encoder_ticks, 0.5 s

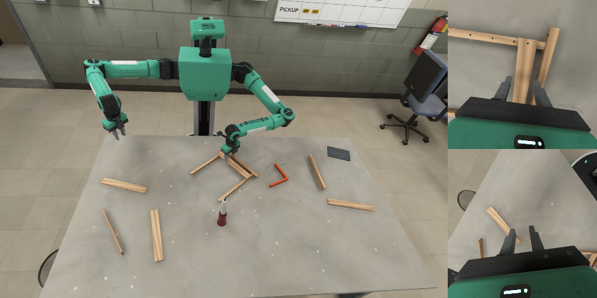R joints 115 67 -108 99 -80 93 -21, 559 -443 252, -1 0 -100, -78 63 1, 29. L joints 68 39 -78 108 73 -93 105, 536 150 57, 0 1 -100, -61 79 0, 48. Torso joints 571. Base. Camera 1468 -22 1127, -68 10 -73, 6 100 8
3355,2813,818,3171,1140,3110,1810,29,2824,2488,1155,3280,2879,990,3246,48,571,0,0,2048

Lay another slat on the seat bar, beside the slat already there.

3355,2813,818,3171,1141,3111,1810,29,2858,2480,1137,3243,2904,1004,2868,70,570,0,0,2048
